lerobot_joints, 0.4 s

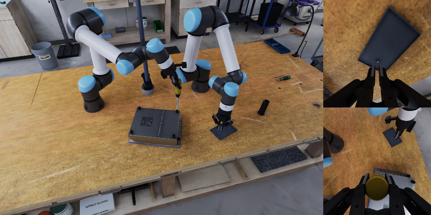R joints 43 4 103 129 74 -32, 351 128 303, 8 46 -88, 98 -20 -1, 36. L joints -11 10 127 142 84 -50, 538 349 65, 9 -8 -99, 64 77 0, 8. Camera 1235 -185 999, -71 17 -69, 25 97 -2
{"right_j1.pos": 43.0, "right_j2.pos": 3.8, "right_j3.pos": 102.7, "right_j4.pos": 129.4, "right_j5.pos": 73.7, "right_j6.pos": -32.1, "right_grip.pos": 42, "left_j1.pos": -10.6, "left_j2.pos": 9.9, "left_j3.pos": 127.2, "left_j4.pos": 141.9, "left_j5.pos": 84.3, "left_j6.pos": -50.1, "left_grip.pos": 9}

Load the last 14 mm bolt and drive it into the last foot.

{"right_j1.pos": 43.0, "right_j2.pos": 3.7, "right_j3.pos": 102.6, "right_j4.pos": 129.3, "right_j5.pos": 73.7, "right_j6.pos": -32.2, "right_grip.pos": 31, "left_j1.pos": -12.0, "left_j2.pos": 10.3, "left_j3.pos": 126.0, "left_j4.pos": 138.4, "left_j5.pos": 81.4, "left_j6.pos": -77.1, "left_grip.pos": 11}
